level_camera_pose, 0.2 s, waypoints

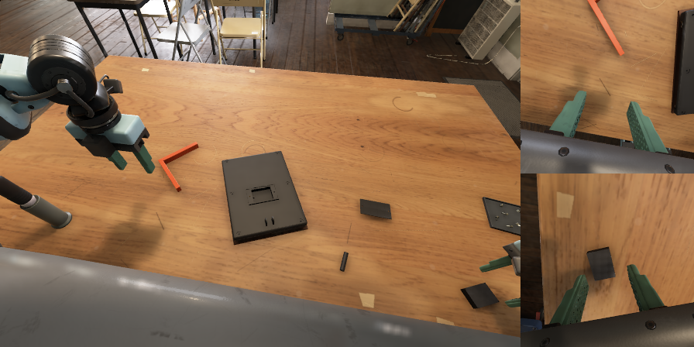R 470 474 77, -1 100 0, -22 0 98, 52. L -267 370 290, 0 100 0, 99 0 -15, 54. Base. Head 9 54. Camera 553, 0 81 59, 100 0 0
R618618269499600500478500598052 L433593323500600500599500485054 B500500500 E500500

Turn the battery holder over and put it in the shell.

R619624268500600499478500598052
